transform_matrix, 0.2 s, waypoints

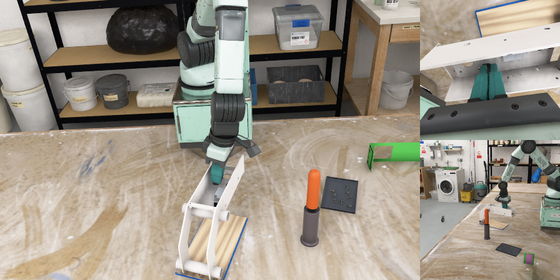R 387 20 912, -6 -18 -98, 95 -30 -1, 6. Camera 1247 88 1579, -84 -8 -54, -4 100 -8
matrix: 0.298 0.952 -0.064 0.387 0.935 -0.305 -0.180 0.020 -0.190 -0.006 -0.982 0.912; gripper: 0.006

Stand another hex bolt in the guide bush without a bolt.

matrix: 0.298 0.952 -0.064 0.388 0.935 -0.305 -0.180 0.020 -0.190 -0.006 -0.982 0.908; gripper: 0.000
